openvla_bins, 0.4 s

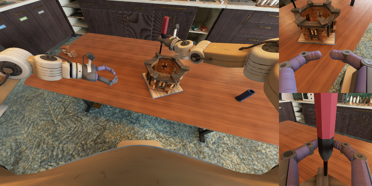R 156 -368 610, -27 -68 68, 96 -20 18, 23, tips 0 -20 145, 0 20 146. L -112 -85 454, 79 -1 61, 41 75 -52, 15, tips 0 16 130, 0 -15 130. Base. Head 0 55. Camera 593, 0 -57 -82

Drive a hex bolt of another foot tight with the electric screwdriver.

128 129 128 128 128 128 16 128 128 128 128 128 128 128 128 128 128 128 128 30 128 128 128 128 128 128 128 128 128 128 128
